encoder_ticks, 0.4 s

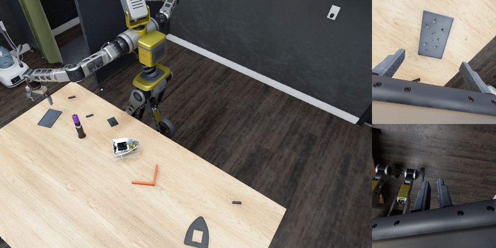R joints 113 74 -105 123 99 -93 27, 350 -300 1012, 0 1 -100, 37 -93 -1, 15. L joints 47 98 -62 74 100 -77 -92, 291 650 919, 0 0 -100, 93 36 0, 110. Torso joints 416. Base. Camera -1111 1177 2222, 34 -55 -76, -81 -58 5
3335,2890,852,3449,3178,994,2351,15,2579,3158,1337,2887,3183,1175,997,110,416,0,0,2048

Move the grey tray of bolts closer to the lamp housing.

3335,2890,852,3449,3177,994,2351,15,2514,3095,1250,2825,3224,1324,964,110,416,0,0,2048
